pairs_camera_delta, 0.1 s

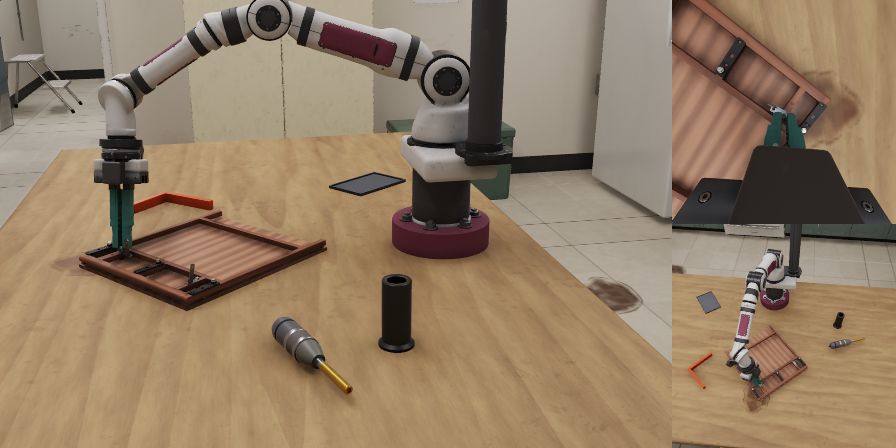R -362 29 1343, -2 99 10, -99 -3 15, 6. Camera 1254, -2 -95 -33

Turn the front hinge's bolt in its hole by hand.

position x=+2 y=+5 z=+1 rotation rx=-0.1 ry=+10.4 rz=+0.7 grip=+1
